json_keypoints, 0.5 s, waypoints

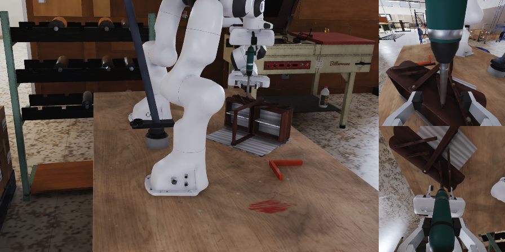R 450 131 375, 1 0 -100, -97 26 -1, 30. L 461 148 212, -34 -93 -14, -94 34 0, 56. Camera -231 -1581 674, 22 91 -34, 98 -22 3
{"right": {"points": [449.5, 131.1, 495.1, 474.6, 124.0, 375.3, 426.0, 137.2, 374.9]}, "left": {"points": [501.7, 259.6, 229.1, 425.0, 161.1, 212.4, 496.7, 134.9, 212.6]}}

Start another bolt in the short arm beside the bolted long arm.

{"right": {"points": [449.5, 131.1, 498.1, 460.1, 128.0, 378.2, 440.5, 133.3, 378.1]}, "left": {"points": [501.7, 259.5, 229.1, 425.1, 161.0, 212.3, 496.7, 134.8, 212.6]}}
